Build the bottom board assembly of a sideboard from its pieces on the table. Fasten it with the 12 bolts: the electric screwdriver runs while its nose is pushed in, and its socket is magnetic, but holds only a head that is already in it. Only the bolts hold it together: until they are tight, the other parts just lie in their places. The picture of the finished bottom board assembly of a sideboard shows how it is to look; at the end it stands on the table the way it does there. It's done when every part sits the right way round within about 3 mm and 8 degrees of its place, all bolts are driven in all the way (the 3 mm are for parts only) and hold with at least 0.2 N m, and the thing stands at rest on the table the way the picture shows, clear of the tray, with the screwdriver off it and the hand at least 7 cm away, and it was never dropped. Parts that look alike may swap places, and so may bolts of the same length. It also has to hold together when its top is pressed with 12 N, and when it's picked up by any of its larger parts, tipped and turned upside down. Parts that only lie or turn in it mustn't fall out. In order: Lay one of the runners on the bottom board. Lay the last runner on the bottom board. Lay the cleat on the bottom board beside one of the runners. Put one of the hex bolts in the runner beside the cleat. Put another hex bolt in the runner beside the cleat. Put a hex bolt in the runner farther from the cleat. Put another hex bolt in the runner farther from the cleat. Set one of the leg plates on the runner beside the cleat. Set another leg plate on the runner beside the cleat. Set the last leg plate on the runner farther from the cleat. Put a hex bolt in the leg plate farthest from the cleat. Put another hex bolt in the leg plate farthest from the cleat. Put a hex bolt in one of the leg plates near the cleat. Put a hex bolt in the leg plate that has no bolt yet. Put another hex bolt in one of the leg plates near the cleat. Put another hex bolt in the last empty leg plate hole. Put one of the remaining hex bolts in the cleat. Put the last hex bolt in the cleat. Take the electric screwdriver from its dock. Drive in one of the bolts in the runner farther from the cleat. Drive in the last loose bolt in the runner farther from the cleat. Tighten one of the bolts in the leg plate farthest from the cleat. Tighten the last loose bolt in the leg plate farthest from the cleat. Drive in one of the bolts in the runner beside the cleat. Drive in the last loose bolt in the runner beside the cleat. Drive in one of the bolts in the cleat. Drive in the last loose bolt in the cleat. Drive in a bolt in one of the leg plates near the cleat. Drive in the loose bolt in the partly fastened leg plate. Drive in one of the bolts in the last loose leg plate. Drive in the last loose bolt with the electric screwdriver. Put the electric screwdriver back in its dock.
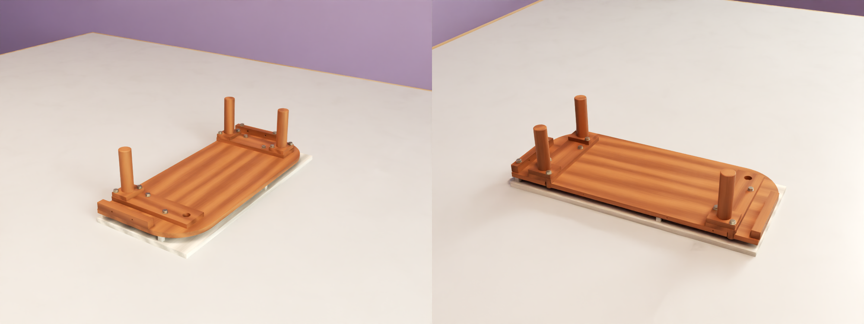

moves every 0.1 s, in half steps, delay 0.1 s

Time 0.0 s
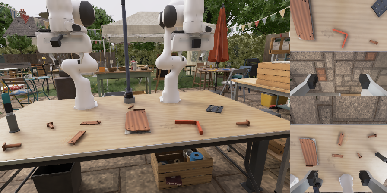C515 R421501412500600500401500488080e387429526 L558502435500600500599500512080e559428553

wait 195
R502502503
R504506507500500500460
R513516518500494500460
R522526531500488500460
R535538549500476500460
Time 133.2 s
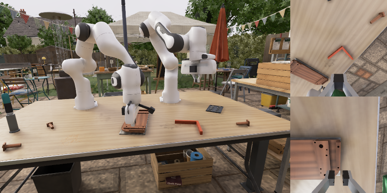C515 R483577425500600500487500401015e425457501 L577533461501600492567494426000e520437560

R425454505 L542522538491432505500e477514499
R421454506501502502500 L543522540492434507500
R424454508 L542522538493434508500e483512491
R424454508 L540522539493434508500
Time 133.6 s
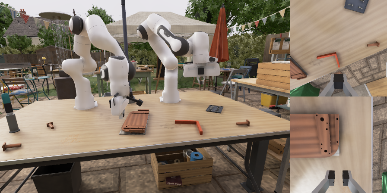C515 R468567426500600500487500401015e416447506 L586538469502599486594494467000e516439560

R421456510 L539520540495436507500
R421454510500502500500 L541520544496436509500e490508487
R423452509 L541520544497436511500
R423452509 L538520543497436511500e492508482
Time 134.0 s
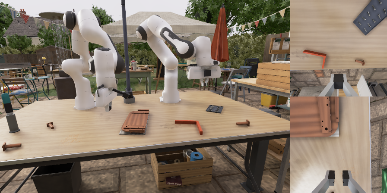C515 R452558428500600499486499401015e406439512 L594542478502598483599500515000e514441557

R420452508503502501500 L536520544497436511500
R420452508 L534520545497436511500
R421452510 L534522545498436513500e502504476
R418452509501502502500 L534524545500436512500
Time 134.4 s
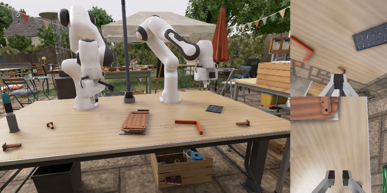C515 R436548430501600500485500401015e395432520 L602547487502598481581509559000e514442554

R420452508 L532522544501436511500
R421452510 L530524545501436511500e509502472
R422452512 L530526545501436511500
R424452511 L529528548504436511500e517502465
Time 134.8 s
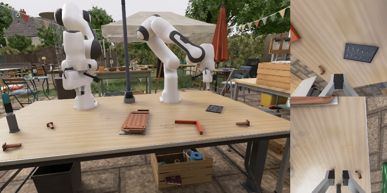C515 R420538432500600500484500401015e385428530 L608551496502598482544515589000e515442548

R429456508500502500500 L527528549504434511500
R441466506 L525530548504432511500e522502462
R457474501 L523532549506432510500
R475486500 L520534548507434508500
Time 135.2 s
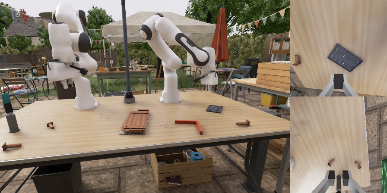C515 R405529434501600499484499401015e377427538 L614558506502599485495515599000e520442541

R486492499 L519536547507434508500e531502462
L515538547507434508500
L512540546508436507500
L509544545509442504500e542506456
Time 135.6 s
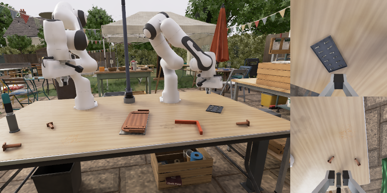C515 R401527434500600499484500401015e376427540 L618565516501600490448509585000e527442532

L508548543511450503500e535522444
L506546540508462502500e530526444
L504540532507476501500
L503526521504488500500
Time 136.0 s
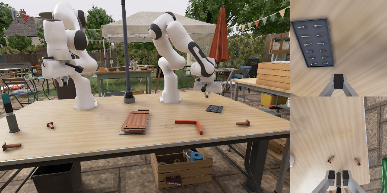C515 R401527434500600500484500401015e376427540 L620575525501600497420502560000e535445522

L501514511503496501500
L500506504
hold
hold
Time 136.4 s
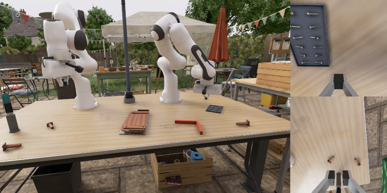C515 R401527434500600500484500401015e376427540 L620579528500600499417501556000e538447518

hold
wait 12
L502502499
L503508498
L504518495
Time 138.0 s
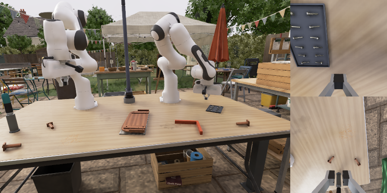C515 R401527434500600500484500401015e376427540 L620579528500600499417501556000e538447518

L506528494
L508536493500502500500
L506538494
L504534495
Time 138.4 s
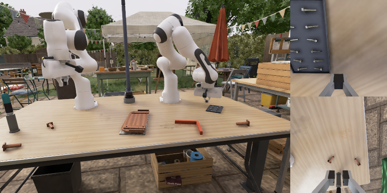C515 R401527434500600500484500401015e376427540 L622585527500600500418501557000e542452512

L502526499
L500518500
L500512500
L502506499
